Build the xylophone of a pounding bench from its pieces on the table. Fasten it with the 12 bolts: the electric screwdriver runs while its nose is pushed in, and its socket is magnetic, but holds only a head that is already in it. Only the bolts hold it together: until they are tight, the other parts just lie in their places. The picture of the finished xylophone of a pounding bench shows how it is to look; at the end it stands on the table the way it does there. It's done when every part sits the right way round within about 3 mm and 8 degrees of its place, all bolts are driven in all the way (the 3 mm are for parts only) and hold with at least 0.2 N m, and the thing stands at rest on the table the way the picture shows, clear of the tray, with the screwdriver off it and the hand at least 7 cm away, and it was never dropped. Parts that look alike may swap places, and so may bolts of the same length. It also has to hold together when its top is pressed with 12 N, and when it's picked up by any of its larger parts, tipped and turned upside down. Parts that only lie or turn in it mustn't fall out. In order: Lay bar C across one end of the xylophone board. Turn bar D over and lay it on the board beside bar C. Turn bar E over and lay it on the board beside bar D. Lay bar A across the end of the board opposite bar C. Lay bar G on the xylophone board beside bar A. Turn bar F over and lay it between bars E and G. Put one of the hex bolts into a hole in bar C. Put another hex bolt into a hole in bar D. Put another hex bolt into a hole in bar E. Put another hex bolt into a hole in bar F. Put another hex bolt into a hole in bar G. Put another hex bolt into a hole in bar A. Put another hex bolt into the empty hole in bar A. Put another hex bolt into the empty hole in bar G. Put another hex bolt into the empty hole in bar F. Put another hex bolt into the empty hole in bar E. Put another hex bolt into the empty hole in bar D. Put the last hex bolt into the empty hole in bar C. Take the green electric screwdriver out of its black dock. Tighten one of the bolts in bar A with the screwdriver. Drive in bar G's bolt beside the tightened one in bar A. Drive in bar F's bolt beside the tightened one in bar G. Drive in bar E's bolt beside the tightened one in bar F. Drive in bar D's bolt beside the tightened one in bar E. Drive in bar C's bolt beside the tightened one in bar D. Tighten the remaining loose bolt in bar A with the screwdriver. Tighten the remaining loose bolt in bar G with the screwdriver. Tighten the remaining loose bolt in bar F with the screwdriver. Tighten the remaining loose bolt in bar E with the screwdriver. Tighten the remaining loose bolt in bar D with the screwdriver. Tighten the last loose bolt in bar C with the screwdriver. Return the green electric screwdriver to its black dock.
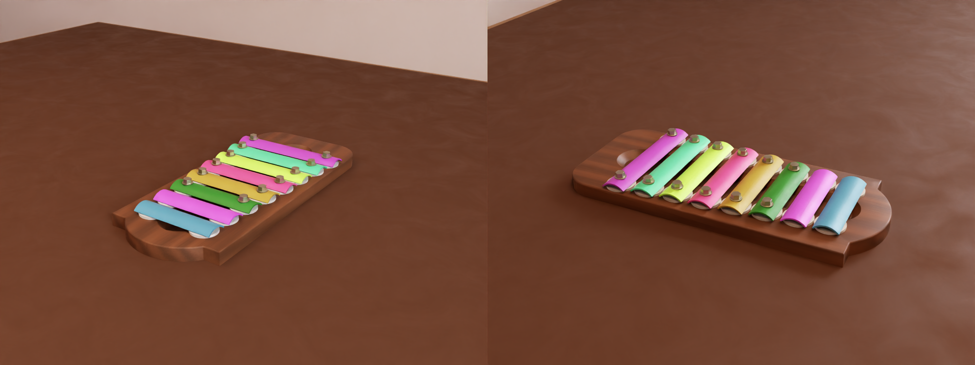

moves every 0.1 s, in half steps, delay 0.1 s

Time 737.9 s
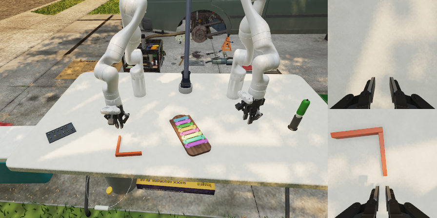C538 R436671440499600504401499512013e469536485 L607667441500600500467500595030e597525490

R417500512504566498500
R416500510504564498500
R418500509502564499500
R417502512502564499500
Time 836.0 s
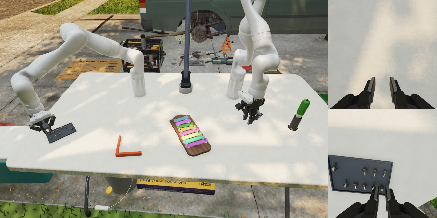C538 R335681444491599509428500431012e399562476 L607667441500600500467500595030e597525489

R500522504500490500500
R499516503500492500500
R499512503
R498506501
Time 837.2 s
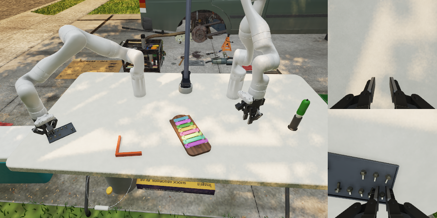C538 R335687445490599508433500426012e397565475 L607667441500600500467500595030e597525489

hold
hold
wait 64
R501500502
R501488502
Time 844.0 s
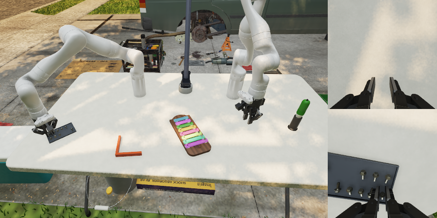C538 R335687445490599508433500426011e398565475 L607667441500600500467500595030e597525489

R509472500500498500500
R528454498500492500500
R555452495499484498500
R580456499499480498500e557438516
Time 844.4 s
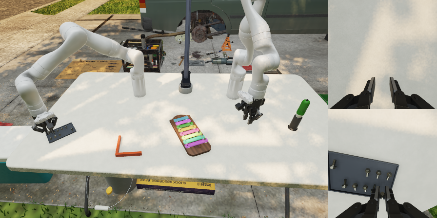C538 R338682445490599508435500424011e400560477 L607667441500600500467500595030e597525489

R592460502498476496500
R598466501497476495500
R603474501496478493500
R607480496495480489500
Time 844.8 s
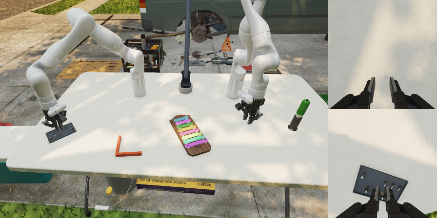C538 R356674445491600505448500415011e411547482 L607667441500600500467500595030e597525489

R606486497493482486500e530462530
R605494500493484481500
R606498497492484479500
R606498497491486478500
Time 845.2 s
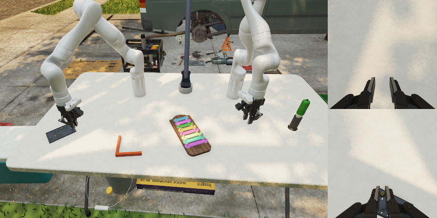C538 R378671444500600499460500408011e418539488 L607667441500600500467500595030e597525489

R608498498493486477500
R610498497493486477500
R609500500493486477500
R607500501493488477500e499494512
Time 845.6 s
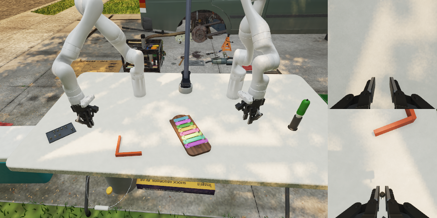C538 R398670444514599495469500405011e419535494 L607667441500600500467500595030e597525489

R607500501495486476500
R607500501495486476500
R606500502496486478500
R606500499496486478500
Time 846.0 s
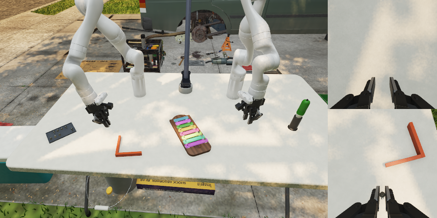C538 R421670444530595493479500402011e419534495 L607667441500600500467500595030e597525489

R606500499497486477500
R606500499497486477500
R605498500497486477500e489518478
R606498502499486476500
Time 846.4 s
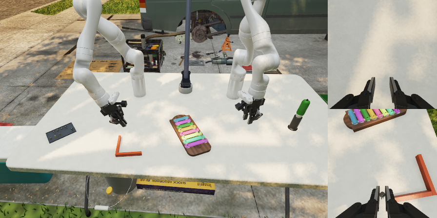C538 R444670444545589495489500401011e417536493 L607667441500600500467500595030e597525489

R606498502499486476500
R606500499499486476500
R606500499499486476500e493534459
R606498499499486476500
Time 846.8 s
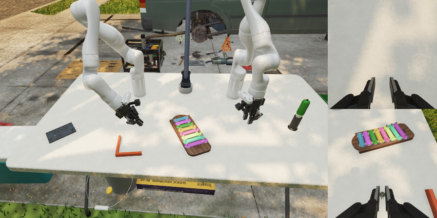C538 R469670444561579501501500400011e415541487 L607667441500600500467500595030e597525489

R606498499502488477500
R607498501502488477500
R608498503502486477500
R606498502502486477500
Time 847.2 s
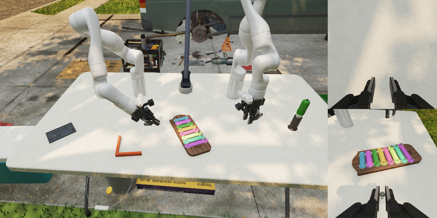C538 R491669444573568508511500401011e415549477 L607667441500600500467500595030e597525489

R605500500504486476500e516560441
R605504500505488478500
R606508499505488478500
R606512499506488475500
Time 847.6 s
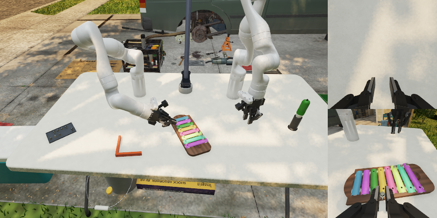C538 R513669444582555518521500402011e418562465 L607667441500600500467500595030e597525489

R603514501506488477500
R590520502506490479500
R572524500504492485500
R539530498502496490500
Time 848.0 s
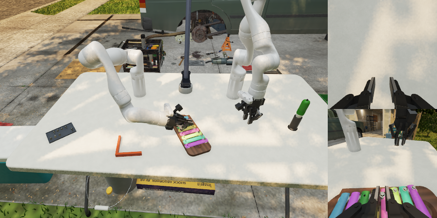C538 R533672444587542526529500404011e424579453 L607667441500600500467500595030e597525490

R515528499
R500520500
R497508499
hold
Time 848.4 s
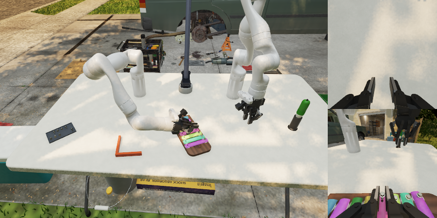C538 R540677444588536530532500405011e426589448 L607667441500600500467500595030e597525489

hold
hold
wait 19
R501502502
R501504502499500503500
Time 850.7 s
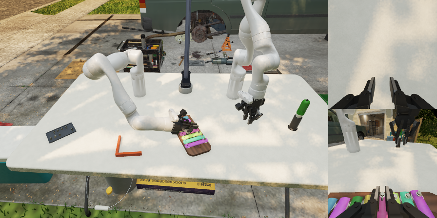C538 R540678444588536529532500405011e426589448 L607667441500600500467500595030e597525489

hold
R500502500
hold
R500504500
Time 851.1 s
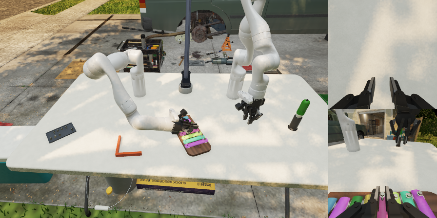C538 R540678444588538529532500405011e427588449 L607667441500600500467500595030e597525489

hold
hold
R500502500
R500504500
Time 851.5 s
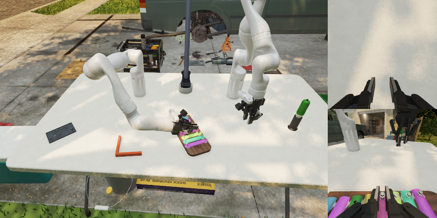C538 R540679445588538529532500405011e427589448 L607667441500600500467500595030e597525489

R500504500
hold
hold
hold
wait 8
